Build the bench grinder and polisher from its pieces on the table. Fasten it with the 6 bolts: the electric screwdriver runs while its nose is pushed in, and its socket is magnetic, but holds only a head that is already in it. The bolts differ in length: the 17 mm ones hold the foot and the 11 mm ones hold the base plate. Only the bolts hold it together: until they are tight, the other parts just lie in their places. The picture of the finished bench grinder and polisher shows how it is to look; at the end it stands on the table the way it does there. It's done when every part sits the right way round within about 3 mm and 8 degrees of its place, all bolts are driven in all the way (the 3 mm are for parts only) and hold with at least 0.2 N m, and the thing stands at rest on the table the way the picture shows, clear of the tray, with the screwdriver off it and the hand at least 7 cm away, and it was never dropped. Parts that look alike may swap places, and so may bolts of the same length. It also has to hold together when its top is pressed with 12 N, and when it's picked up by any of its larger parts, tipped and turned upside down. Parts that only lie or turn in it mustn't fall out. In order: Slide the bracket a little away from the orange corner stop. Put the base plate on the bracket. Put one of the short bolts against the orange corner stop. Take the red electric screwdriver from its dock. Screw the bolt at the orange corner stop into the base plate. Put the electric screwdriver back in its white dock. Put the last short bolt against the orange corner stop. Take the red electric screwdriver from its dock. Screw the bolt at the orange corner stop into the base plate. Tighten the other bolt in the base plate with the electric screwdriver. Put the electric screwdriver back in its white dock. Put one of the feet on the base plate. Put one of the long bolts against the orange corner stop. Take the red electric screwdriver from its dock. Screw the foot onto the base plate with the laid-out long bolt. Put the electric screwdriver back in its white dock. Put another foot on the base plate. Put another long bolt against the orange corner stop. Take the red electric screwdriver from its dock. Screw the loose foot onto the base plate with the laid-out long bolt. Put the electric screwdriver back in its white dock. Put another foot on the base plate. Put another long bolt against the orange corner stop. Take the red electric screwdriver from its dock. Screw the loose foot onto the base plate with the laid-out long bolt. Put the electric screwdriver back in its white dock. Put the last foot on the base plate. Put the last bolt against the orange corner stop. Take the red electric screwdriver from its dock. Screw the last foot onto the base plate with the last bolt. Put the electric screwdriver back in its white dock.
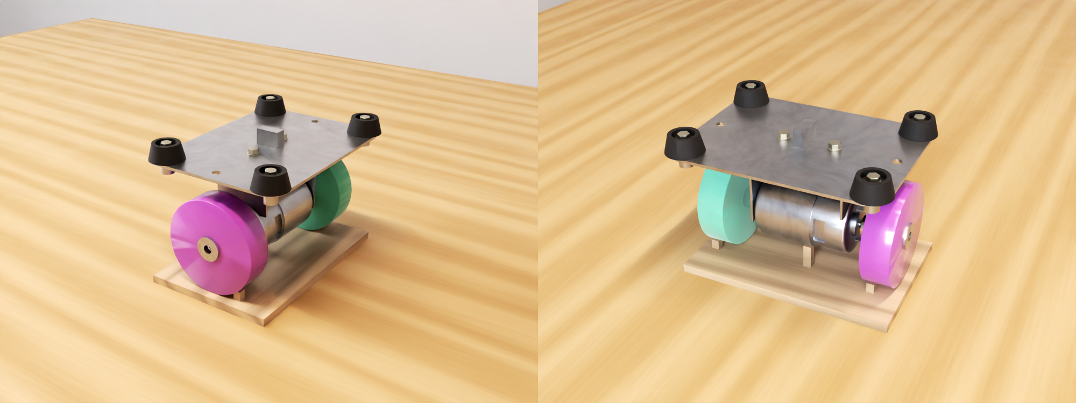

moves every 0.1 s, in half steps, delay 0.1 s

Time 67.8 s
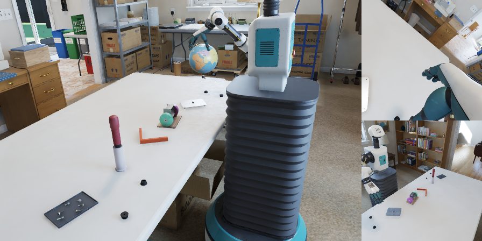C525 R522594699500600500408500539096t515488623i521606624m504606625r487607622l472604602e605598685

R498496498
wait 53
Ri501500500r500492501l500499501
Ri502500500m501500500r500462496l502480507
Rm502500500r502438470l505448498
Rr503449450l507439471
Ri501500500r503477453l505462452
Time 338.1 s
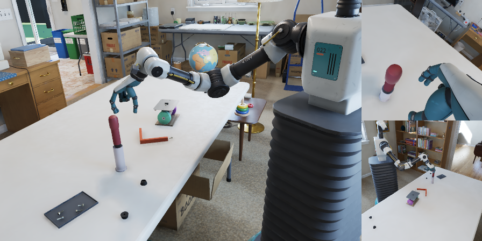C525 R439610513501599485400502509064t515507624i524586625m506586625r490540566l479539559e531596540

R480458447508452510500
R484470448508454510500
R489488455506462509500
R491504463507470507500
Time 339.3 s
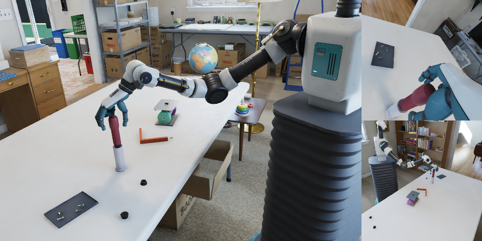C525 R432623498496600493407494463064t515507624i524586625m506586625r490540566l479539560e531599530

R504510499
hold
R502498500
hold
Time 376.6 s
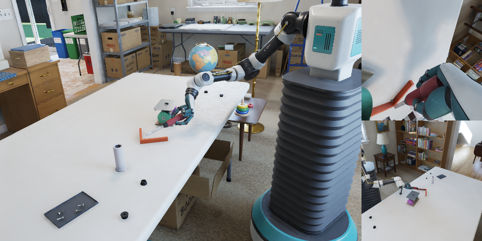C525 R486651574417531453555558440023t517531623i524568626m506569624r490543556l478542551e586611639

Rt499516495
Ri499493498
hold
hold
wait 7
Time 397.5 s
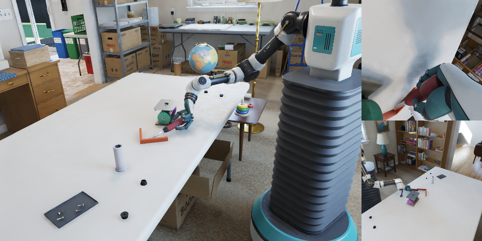C525 R486659575419531450558558443023t517531623i523568625m506569624r490543556l478542551e585612636

hold
R502496498498500500500
hold
hold
R504494501
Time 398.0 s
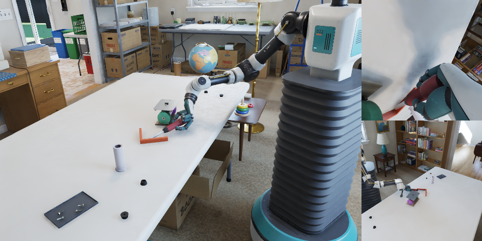C525 R486659575419531450558558442023t517531623i523568625m506569624r490543556l478542551e585612636

hold
hold
hold
Rt498516495
hold
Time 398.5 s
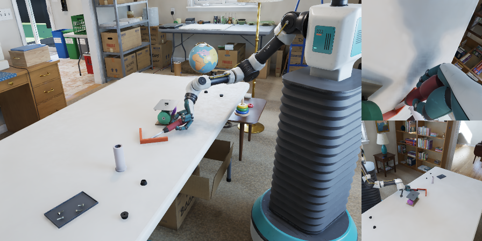C525 R486659575419531450558558442023t517531623i523568625m506569624r490543556l478542551e585612636

hold
Ri499493499
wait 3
Ri499493498
hold
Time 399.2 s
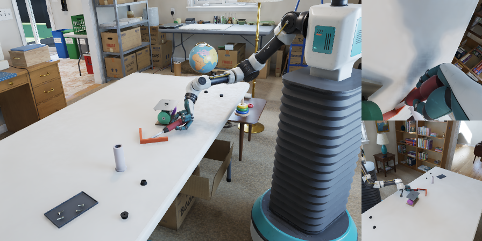C525 R486659575419531450558558442023t516530623i523568625m506569624r490543556l478542551e585612636

hold
Rt500517494
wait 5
R500494500
R498492500502498498500
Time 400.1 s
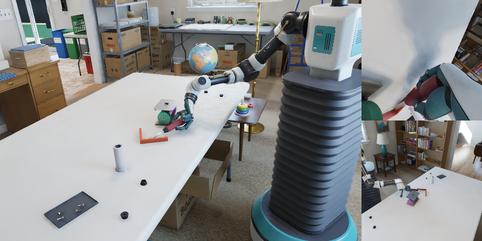C525 R486659575419531450558558442023t516531623i523568625m506569624r490543556l478542551e585612636

R496492499
R496492497
R497494495
hold
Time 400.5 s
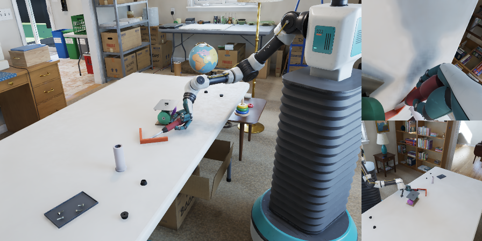C525 R484658574420532450559558444023t516531623i523568625m506569624r490543556l478542551e584611635

R500496498
R500496498
hold
R500496498
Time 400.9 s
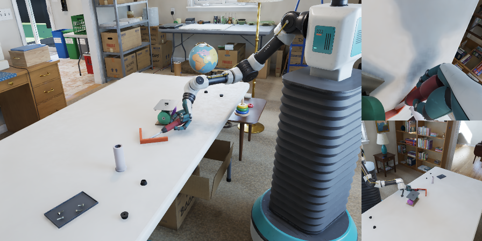C525 R484659574420532450559558443023t516531623i523568625m506569624r490543556l478542551e583611634

hold
R502494498
hold
hold
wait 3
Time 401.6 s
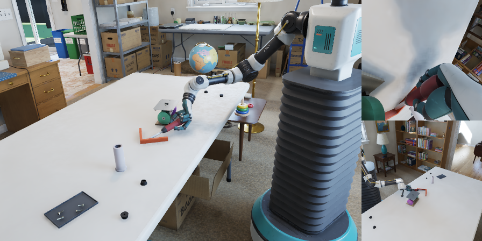C525 R484659574420532450559558443023t516531623i523568625m506569624r490543556l478542551e583611634

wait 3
R501496494
R502496492
R502494492
R502494492
R502496492
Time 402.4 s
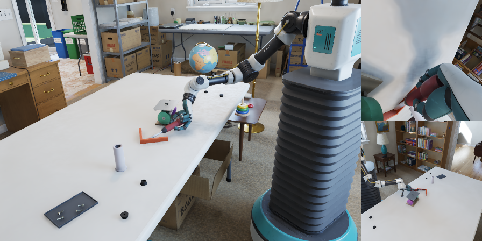C525 R484659573420532450559558443023t516531623i523568625m506569624r490543556l478542551e583612633

hold
R499496494t500516495
hold
hold
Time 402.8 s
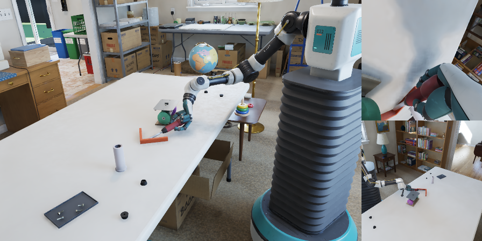C525 R484659573420532450559558443023t516531623i523568625m506569624r490543556l478542551e584612633

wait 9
Rt501516495
hold
hold
hold
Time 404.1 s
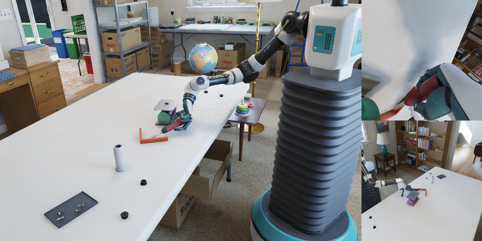C525 R484659573420532450558558443023t517531623i523568625m506569624r490543556l478542551e584612633

Rt500516495
hold
hold
hold
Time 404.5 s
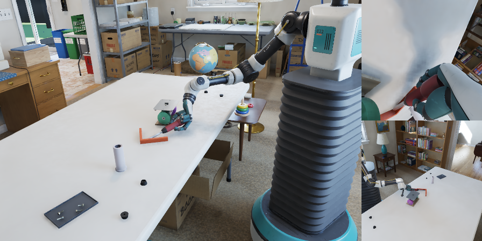C525 R484659573420532450558558443023t517531623i523568625m506569624r490543556l478542551e584612633

hold
hold
hold
hold
hold
Rt499516495
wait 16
R500496498
R502496498
hold
R503496496
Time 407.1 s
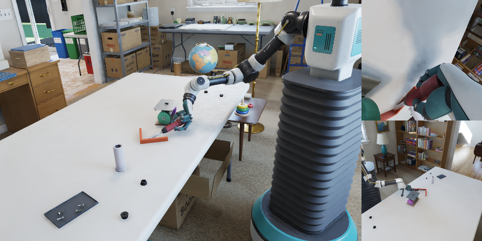C525 R484659573420532450558558443023t517530623i523568625m506569624r490543556l478542551e584612633

hold
R505496497
hold
hold
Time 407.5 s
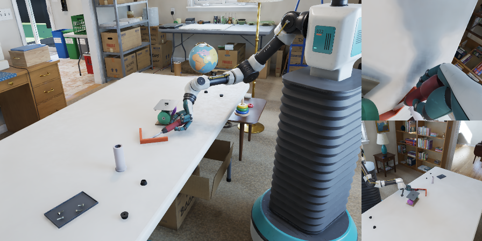C525 R485659572420532450558558443023t517530623i523568625m506569624r490543556l478542551e584612633

hold
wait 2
Rt498516495
hold
hold
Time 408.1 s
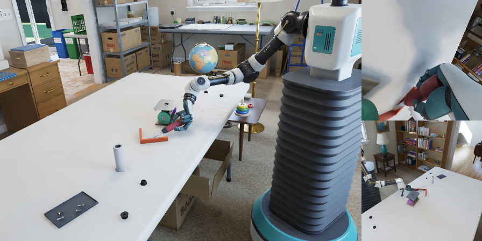C525 R485659572420532450558558443023t516530623i523568625m506569624r490543556l478542551e584612633

Rt499516495
hold
hold
hold
hold
hold
hold
hold
hold
hold
hold
Rt500516495
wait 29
R504494499
hold
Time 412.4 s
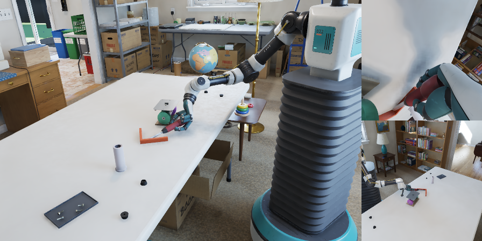C525 R485659572420532450558558443023t516530623i523568625m506569624r490543556l478542551e584612633

R504494499
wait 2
R502494498
hold
Rt501516495
hold
Rt500516495
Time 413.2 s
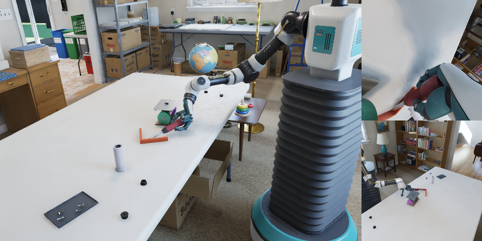C525 R485658572420532450559558443023t517530623i523568625m506569624r490543556l478542551e584612633

Rm500488495
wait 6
Rt499516495
hold
hold
hold
hold
Rt498516495
hold
hold
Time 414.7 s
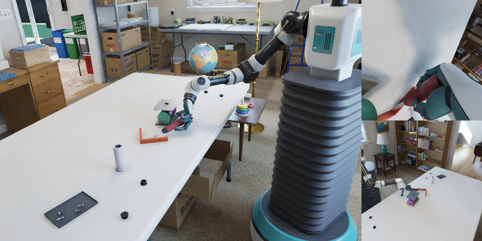C525 R485658572420532450559558443023t517530623i523568625m506569624r490543556l478542551e584612633

hold
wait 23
R504494499
R505492497
R503492496500498498500
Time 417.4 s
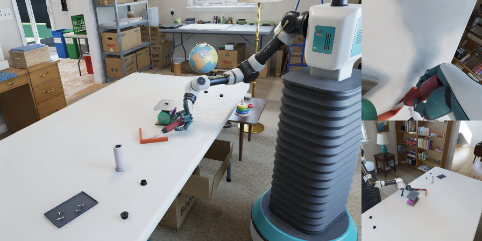C525 R485658572420532450559558443023t516530623i523568625m506569624r490543556l478542551e584612634

R503494496
hold
hold
hold
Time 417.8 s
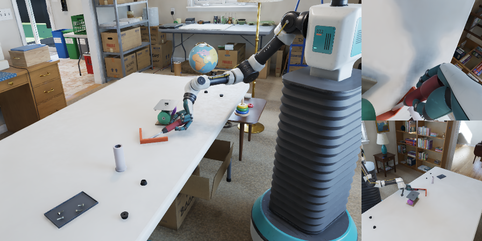C525 R485658572420533450559558444023t516530623i523568625m506569624r490543556l478542551e584612633

hold
hold
hold
hold
hold
hold
hold
hold
hold
hold
hold
hold
hold
hold
hold
Rt499516495
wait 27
R502496498
R502498498
R500498498
R498498500
R498496500i499494499
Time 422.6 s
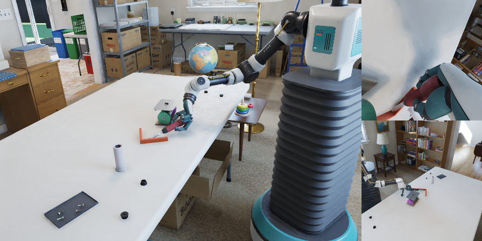C525 R485659572420533450559558444023t516530623i523568625m506569624r490543556l478542551e584612633

R498496500
R496496497
R496496497
R496496497
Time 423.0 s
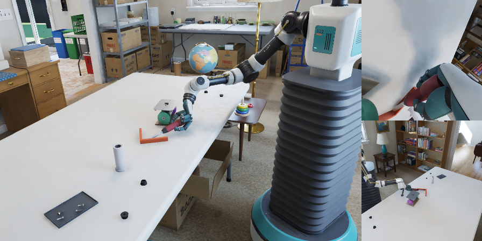C525 R485659572420533450559558444023t516530623i523568626m506569624r490543556l478542551e584612633

R495496497
hold
R495496495
R495496495
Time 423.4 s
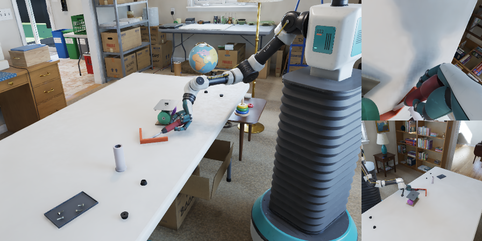C525 R484659572420533449559558444023t516530623i523568626m506569624r490543556l478542551e583612632

R493496494
R493496494t500516495
R493496494
hold
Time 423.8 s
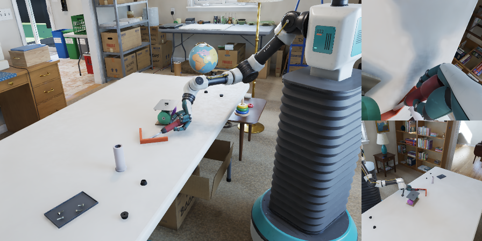C525 R483659572420533449559558444023t516530623i523568626m506569624r490543556l478542551e583612631

R495496495
R493496494
hold
R493496494t501516495
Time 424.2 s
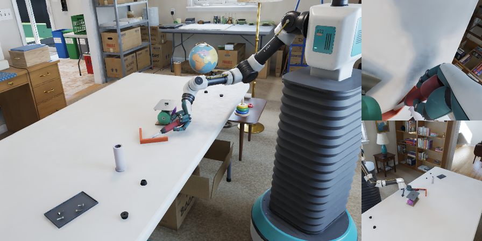C525 R483659572420533449559558444023t516530623i523568626m506569624r490543556l478542551e582612631

hold
R493494494
R491496494i499493498
R491496494
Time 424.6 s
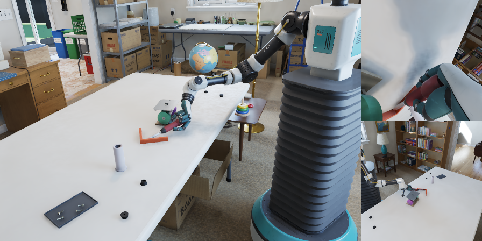C525 R483659572420533449560558444023t516530623i523568625m506569624r490543556l478542551e582611631

hold
R493496494
hold
hold
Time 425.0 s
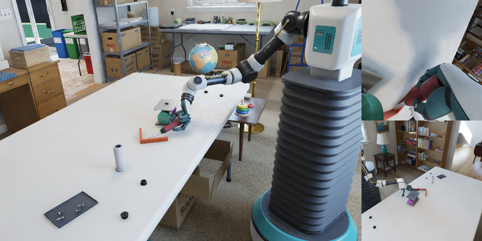C525 R482658572420533449560558444023t516530623i523568625m506569624r490543556l478542551e581611630

hold
Rt501516495
hold
R497496493
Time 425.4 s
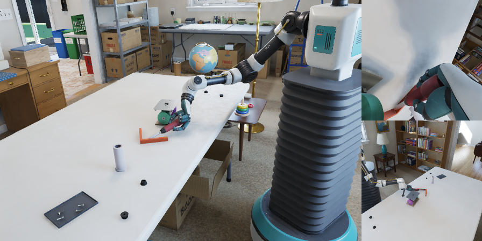C525 R482658572420533449560558444023t516530623i523568625m506569624r490543556l478542551e581611630

R501492494
R504484501
R505476507
R506468509
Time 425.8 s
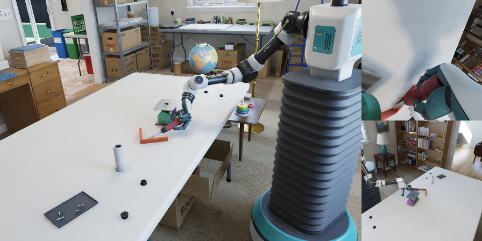C525 R483656573420533449560557444023t517530623i523568625m506568624r490543556l478542551e582611633

R510460512
R511464508
hold
R504492501
